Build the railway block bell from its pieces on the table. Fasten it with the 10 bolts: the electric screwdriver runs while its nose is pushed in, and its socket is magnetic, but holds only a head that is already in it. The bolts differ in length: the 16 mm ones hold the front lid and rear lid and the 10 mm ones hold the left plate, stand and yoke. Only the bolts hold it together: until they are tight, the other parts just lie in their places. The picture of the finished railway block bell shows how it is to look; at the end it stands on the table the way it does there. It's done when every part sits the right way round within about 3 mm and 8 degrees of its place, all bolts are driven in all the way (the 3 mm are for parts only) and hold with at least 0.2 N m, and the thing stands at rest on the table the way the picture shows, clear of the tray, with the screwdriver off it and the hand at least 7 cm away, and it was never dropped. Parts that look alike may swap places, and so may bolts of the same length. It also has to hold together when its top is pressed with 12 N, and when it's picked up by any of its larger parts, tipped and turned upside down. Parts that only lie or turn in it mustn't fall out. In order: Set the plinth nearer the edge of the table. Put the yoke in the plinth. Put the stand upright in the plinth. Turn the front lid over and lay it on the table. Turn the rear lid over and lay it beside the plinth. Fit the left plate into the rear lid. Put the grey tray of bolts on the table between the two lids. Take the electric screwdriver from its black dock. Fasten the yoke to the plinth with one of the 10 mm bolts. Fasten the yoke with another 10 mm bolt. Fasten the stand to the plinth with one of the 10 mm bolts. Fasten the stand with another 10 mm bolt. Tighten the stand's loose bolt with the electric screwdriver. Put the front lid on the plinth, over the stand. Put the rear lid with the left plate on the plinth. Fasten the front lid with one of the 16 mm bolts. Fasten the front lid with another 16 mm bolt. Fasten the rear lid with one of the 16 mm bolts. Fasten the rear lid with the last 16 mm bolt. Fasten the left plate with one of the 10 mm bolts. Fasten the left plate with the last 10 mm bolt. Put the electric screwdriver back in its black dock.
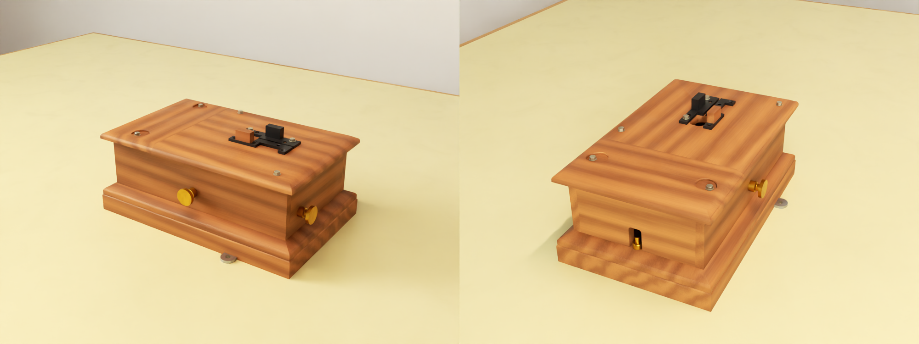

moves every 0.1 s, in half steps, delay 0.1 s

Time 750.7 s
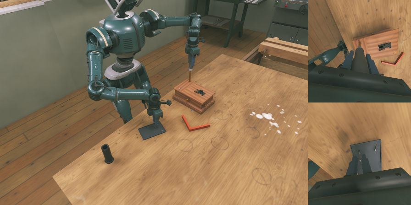C540 R491720459501600500544500410015e418649451 L553668542500600501528501404035e566621615

hold
hold
hold
hold
hold
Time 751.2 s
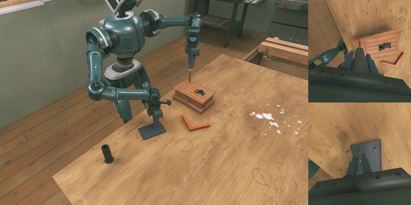C540 R491720459501600500544500410015e418649451 L553668542500600501528500404035e566621615

hold
L500510500
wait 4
L500512500
hold
hold
L500510500
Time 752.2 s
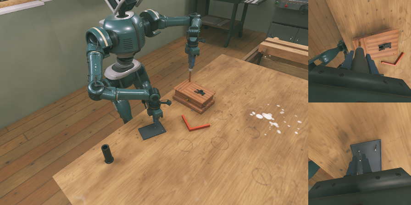C540 R491720459501600500544500410015e418649451 L553668542500600501528501404035e566621615

hold
hold
hold
hold
Le497526501
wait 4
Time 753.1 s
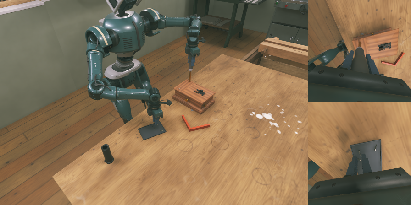C540 R491720459501600500544500410015e418648451 L553668542500600501528501404035e566623615

hold
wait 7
R500500500500500500497
R500506500500500500507
R500514500500500500497
R500522500
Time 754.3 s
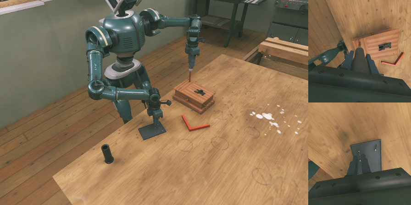C540 R491721459501600500544500410010e418648452 L553668542500600501528501404035e566624615

R501528498
R500526500
R500518500
R502510501
hold
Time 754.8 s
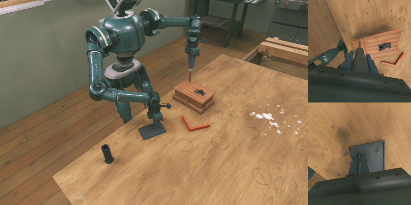C540 R490726459501600500544500410007e419650453 L553668542500600501528501404035e566624615

hold
R500502500500500500493
hold
hold
hold
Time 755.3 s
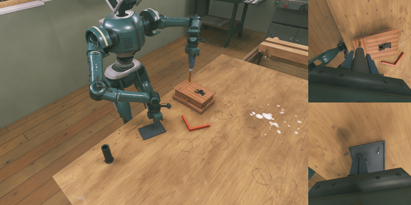C540 R490726459501600500544500410002e419650453 L553668542500600501528501404035e566624615

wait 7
R501500498 L500508500
R500490500 L500500500
R502476501503500499500 L500490500
R506458507504500495500 L500480500
R510452516509498489500 L498466499
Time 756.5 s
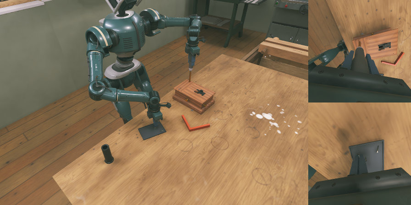C540 R491723459502600501544500410002e417649452 L553667542500600501528501404035e566623615

R518458532519492478500 L495444496
R528470545527490469500 L487442485
R532476556535488461500 L468456468
R534476561539486456500 L450472451e505474436
R535472564539486452500 L435480435e501468419
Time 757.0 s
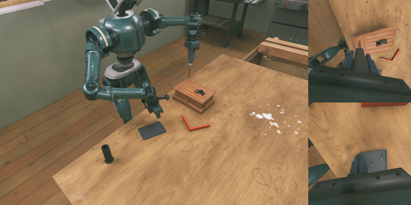C540 R496714468522596520550507414002e411649451 L550656539499600501528501404035e567619609

R535470564539486452500 L426484425e495468405
R533470563537488451500 L424486422e487464402
R532468561536490450500 L425486422
R532466561534492449500 L425484424
R531466558534492449500 L426486427
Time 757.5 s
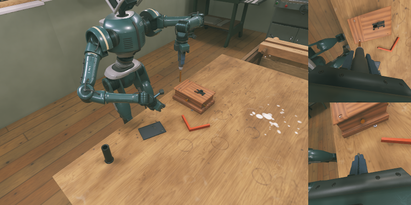C540 R506705487556561556565509425002e401659458 L529652518500600501528501404035e563610580

R528468554530492452500 L434486433
R524472548529494456500 L443490441e465484432
R519476540523496464500 L457496454
R515482531517498472500 L468506468
R511488520511498481500 L483514484
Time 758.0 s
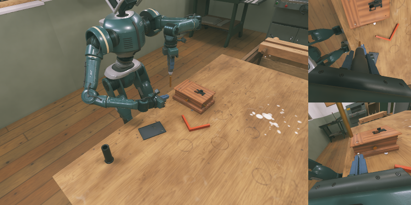C540 R512699498568524569571502430002e401671468 L515649503500600501528501404035e556607564

R506492511508498488500 L494514495
R502496505 L500506500
hold
hold
hold
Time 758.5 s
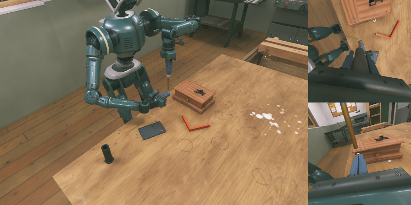C540 R513697501569513571572499430002e402675472 L513652501500600501528501404035e555609562

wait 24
L500500500
L500504500
L500510500
L500514500
L500518500
R500498500 L500516500
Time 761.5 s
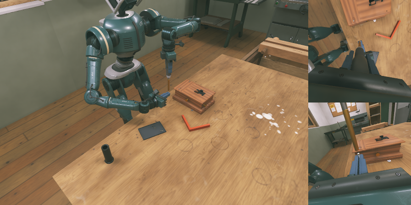C540 R513697501569513571572499430002e402675472 L513654501500600501528501404035e555610562

L502510501
L502508501
L500510500
L500512500
L500510500
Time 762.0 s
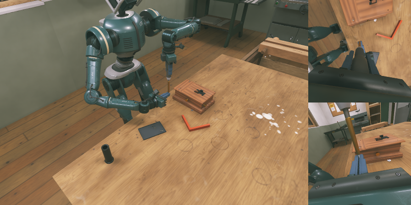C540 R513697501569514571572500430002e402675471 L513657501499600501528501404035e555612562

L500510500
hold
L499506502
hold
L499502502
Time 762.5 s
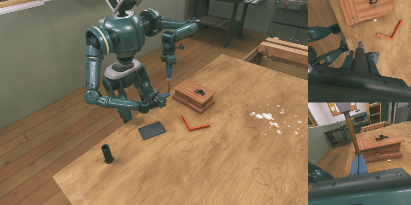C540 R513697501569514571572500430001e402675471 L513658501499600501528501404035e555612562

L500498500
L500496500
L500496500
hold
hold
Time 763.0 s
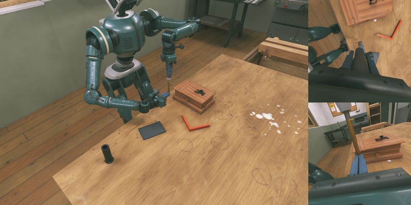C540 R513696501569513571572499430002e402675471 L513657501499600501528501404035e555612562

hold
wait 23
R500500500500500500514
R500500500500500500508 L499494502
L497490501
hold
